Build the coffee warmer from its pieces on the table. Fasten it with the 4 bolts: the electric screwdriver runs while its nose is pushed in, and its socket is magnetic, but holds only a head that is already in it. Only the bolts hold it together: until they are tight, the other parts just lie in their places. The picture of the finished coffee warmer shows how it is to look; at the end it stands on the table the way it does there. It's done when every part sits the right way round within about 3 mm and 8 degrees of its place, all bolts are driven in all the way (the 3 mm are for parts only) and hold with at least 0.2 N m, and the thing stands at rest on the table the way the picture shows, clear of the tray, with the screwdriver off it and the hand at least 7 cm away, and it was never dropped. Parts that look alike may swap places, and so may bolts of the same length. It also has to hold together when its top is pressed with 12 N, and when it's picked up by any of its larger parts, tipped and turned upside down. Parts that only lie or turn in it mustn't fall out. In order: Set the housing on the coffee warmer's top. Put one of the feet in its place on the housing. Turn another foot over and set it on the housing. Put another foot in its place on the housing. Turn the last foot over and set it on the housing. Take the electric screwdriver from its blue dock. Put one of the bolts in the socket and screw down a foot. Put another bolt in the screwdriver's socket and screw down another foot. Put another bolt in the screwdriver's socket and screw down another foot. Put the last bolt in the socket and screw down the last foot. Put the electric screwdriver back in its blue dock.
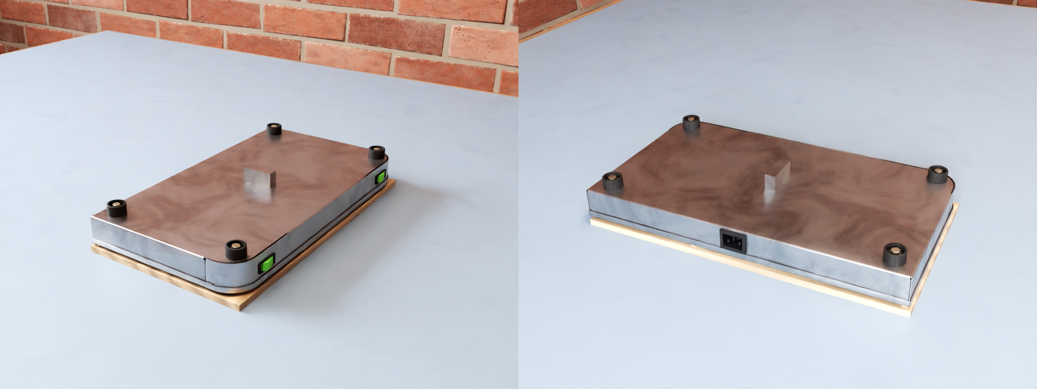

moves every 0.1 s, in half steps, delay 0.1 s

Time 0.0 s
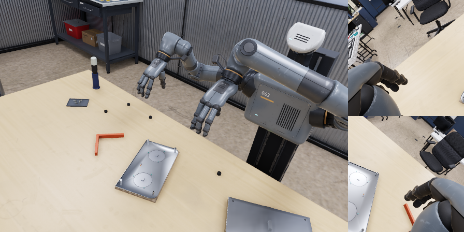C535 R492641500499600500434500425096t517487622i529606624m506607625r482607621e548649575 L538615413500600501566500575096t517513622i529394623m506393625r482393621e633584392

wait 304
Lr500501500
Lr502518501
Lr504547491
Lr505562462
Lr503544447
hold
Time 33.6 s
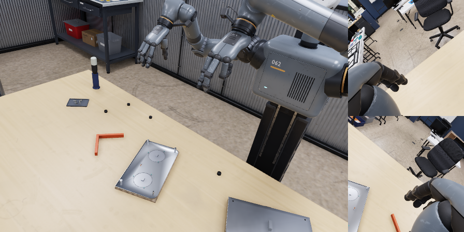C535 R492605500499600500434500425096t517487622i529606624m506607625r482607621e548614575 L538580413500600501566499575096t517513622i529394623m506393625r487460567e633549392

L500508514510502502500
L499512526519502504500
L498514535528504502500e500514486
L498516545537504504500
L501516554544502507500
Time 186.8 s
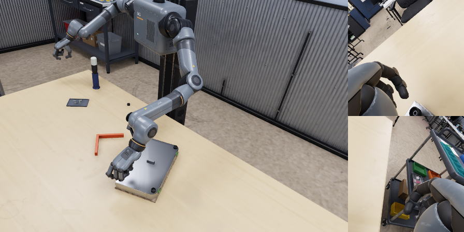C535 R336678644499600500409499458015t517525607i526568609m506543575r487541567e415605719 L467696421498600499567501574015t517475607i526432609m506456574r487460567e533637514

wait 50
L500490510
L497478525
L496474551
L495476577
L494486596
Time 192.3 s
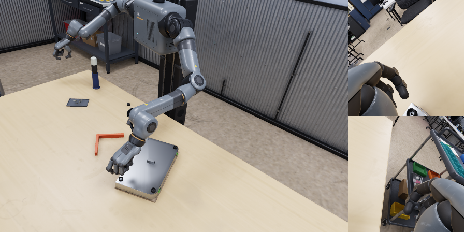C535 R336678643499600500409500458015t517525607i526568609m506543575r487541567e415605719 L466693425498600499567502574015t517475607i526432609m506456574r487460567e538638516

L492496602
L489500602
L486502603502500501500
L486502603
L483500601
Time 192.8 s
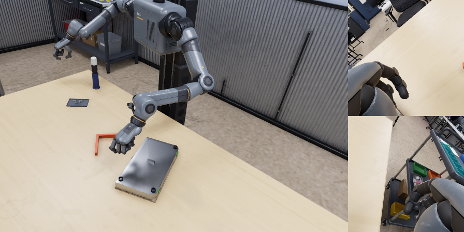C535 R336678644499600500409500458015t517525607i526568609m506543575r487541567e415605719 L464690453498600499567502574015t517475607i526432609m506456574r487460567e550644530

L479500600
L478500602
L477500599
L475502598
L474502596
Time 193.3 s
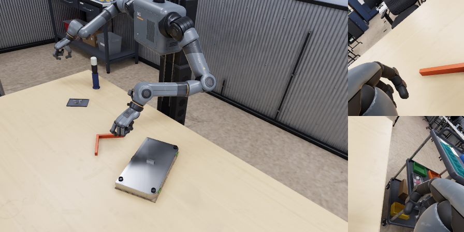C535 R336678644499600500409500458015t517525607i526568609m506543575r487541567e415605719 L459690480498600499567502574015t517475607i526432609m506456574r487460567e554649543

L473502598
L473500598
L474500596
L478500597
L486502600
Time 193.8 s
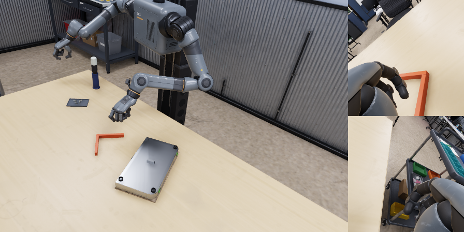C535 R336678644499600500409500458015t517525607i526568609m506543575r487541567e415605719 L452690504498600499567502574015t517475607i526432609m506456574r487460567e553654555

L493502600
L500502600
L508502601
L515502601e525486544
L516504599
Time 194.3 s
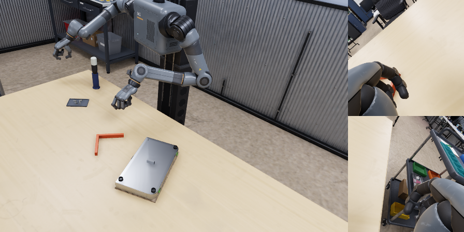C535 R336678644499600500409500458015t517525607i526568609m506543575r487541567e415605719 L450691533498600499567502574015t517475607i526432609m506456574r487460567e555654569

L517512598
L513524597
L508536593
L504546586
L500552573
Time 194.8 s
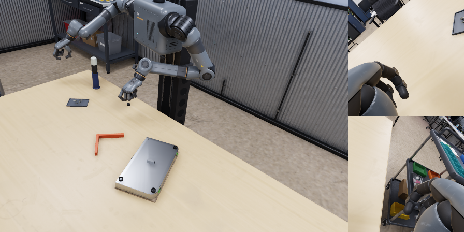C535 R336678644499600500409499458015t517525607i526568609m506543575r487541567e415605719 L454695560499600499567502575015t517475607i526432609m506456574r487460567e561650581

L499546553
L499534533
L499518516
Le497502493
L500502500
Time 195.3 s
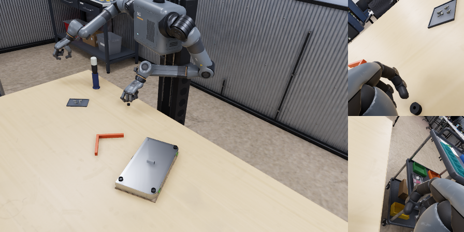C535 R336678644499600500409499458015t517525607i526568609m506543575r487541567e415605719 L454705572499600499567502575015t517475607i526432609m506456574r487460567e561649586

hold
L501500498
hold
hold
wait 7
L500500500495500497500
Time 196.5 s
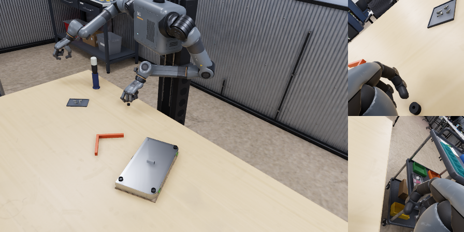C535 R336678644499600500409499458015t517525607i526568609m506543575r487541567e415605719 L454705572499600499567501574015t517475607i526432609m506456574r487460567e561649585

L497502500487500491500
L497504500479500485500
L496504499472500480500
L496506499469500478500
L496506499466500479500
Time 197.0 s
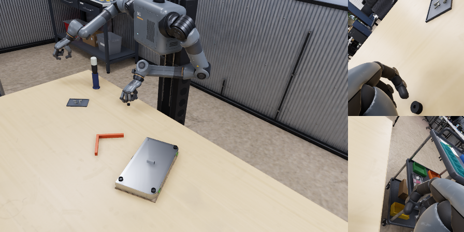C535 R336678644499600500409499458015t517525607i526568609m506543575r487541567e415605719 L454706572509598485567505574015t517475607i526432609m506456574r487460567e555652587

L496506502468500480500
L494506501469500478500
L496508499469500478500
L496508499469500478500
L496508499469500478500
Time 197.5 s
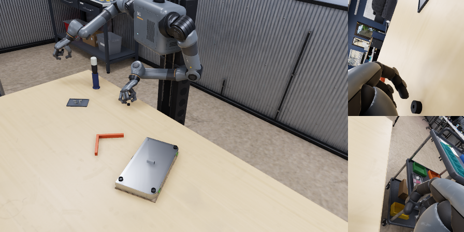C535 R336678644499600500409499458015t517525607i526568609m506543575r487541567e415605719 L453707570529584454569515571015t517475607i526432609m506456574r487460567e544656590

L496508499469500478500
L496506499474500482500
L497506500482500487500
L500506500490500493500
L501508498495500497500
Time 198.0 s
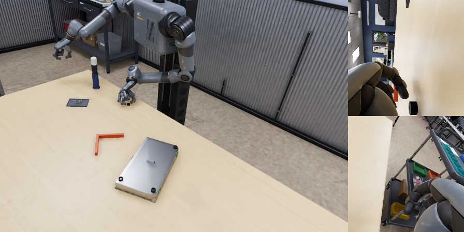C535 R336678644499600500409499458015t517525607i526568609m506543575r487541567e415605719 L453708570541566437572519567015t517475607i526432609m506456574r487460567e534659591

L500510500
L500510500
L500510500
L500500500
hold
